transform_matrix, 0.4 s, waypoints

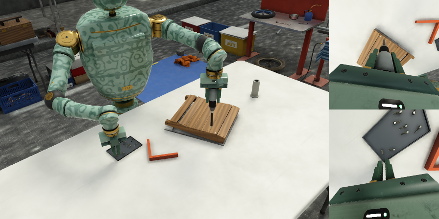R 530 -180 44, 0 0 -100, 7 100 0, 9. L 615 264 238, 0 0 -100, -50 -87 0, 36. Base. Camera 1468 -292 893, -77 30 -57, 40 92 -6
right matrix: -0.997 0.071 -0.001 0.530 0.071 0.997 0.004 -0.180 0.001 0.004 -1.000 0.044; gripper: 0.009
left matrix: 0.866 -0.500 -0.002 0.615 -0.500 -0.866 -0.001 0.264 -0.001 0.002 -1.000 0.238; gripper: 0.036
base: 0.000 0.000 0.000

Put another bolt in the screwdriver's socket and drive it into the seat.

right matrix: -0.997 0.080 -0.002 0.520 0.080 0.997 0.005 -0.180 0.002 0.005 -1.000 0.029
left matrix: 0.866 -0.500 -0.002 0.614 -0.500 -0.866 -0.001 0.264 -0.001 0.002 -1.000 0.228; gripper: 0.026
